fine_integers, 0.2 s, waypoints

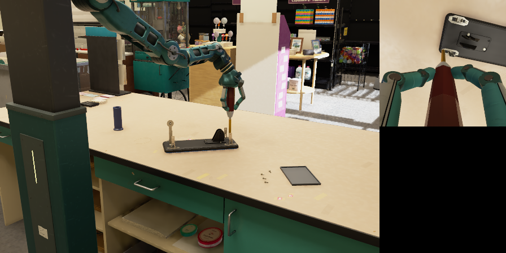R 656 -146 156, 2 1 -100, -48 88 0, 24, tips 0 -21 151, 19 11 151, -16 9 151. Base. Camera -717 -969 543, 76 58 -28, 60 -80 -1
65637,-14577,15631,-7726,30187,61,2424,0,-2060,15058,1930,1115,15085,-1590,918,15088,0,0,0

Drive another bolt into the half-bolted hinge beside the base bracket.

65607,-14555,15204,-7680,30234,136,827,-100,602,13533,-202,-1360,13459,120,-1188,13792,-1,2,1
